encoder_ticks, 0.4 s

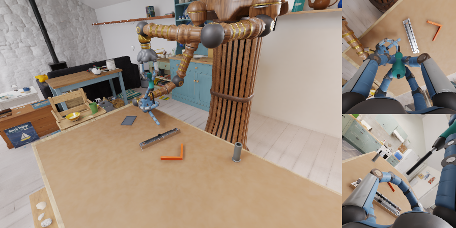R joints 59 18 -45 69 111 -103 -6, 602 -218 202, 9 98 17, 100 -9 0, 0, tips 0 -7 163, 140 0 162, 0 8 163, -143 0 161. L joints -1 89 -84 84 88 -96 4, 612 -214 422, -1 0 -100, -16 99 0, 29, tips 0 23 178, 24 -1 178, -2 -26 178, -24 1 178. Torso joints 453. Base. Camera 1251 656 737, -59 -64 -49, -71 70 -7
2717,2251,1536,2834,3310,875,1980,0,0,-7,163,140,0,162,0,8,163,-143,0,161,2039,3057,1095,3001,3053,954,2091,29,0,23,178,24,-1,178,-2,-26,178,-24,1,178,453,0,0,2048

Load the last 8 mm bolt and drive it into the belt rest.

2711,2250,1537,2840,3316,882,1990,0,0,-6,162,140,0,162,0,6,162,-143,0,161,2039,3058,1096,3001,3054,954,2091,14,0,-6,160,-16,-3,149,-2,15,148,21,1,142,453,0,0,2048
